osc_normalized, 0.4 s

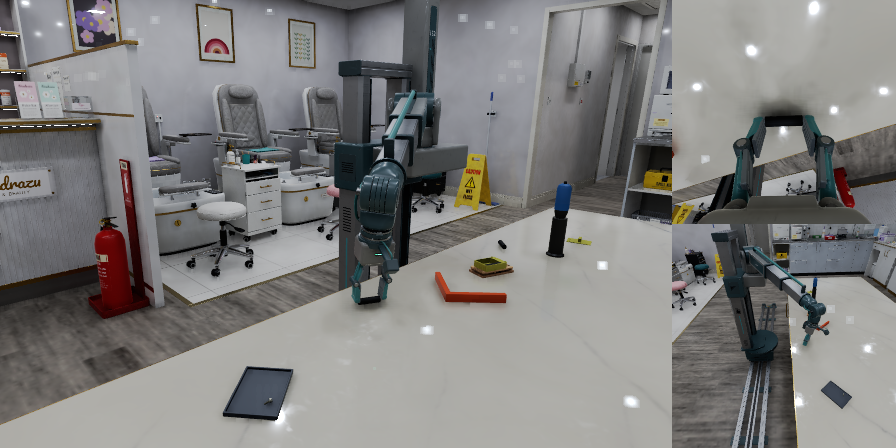R 440 -652 27, -15 7 -99, -44 -90 0, 48. Base. Camera 1029 -1317 425, -70 67 -27, 69 72 0

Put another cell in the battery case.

[-0.001, 0.001, 0.147, 0.000, 0.000, 0.000, 0.10, 0.000, 0.000, 0.000]
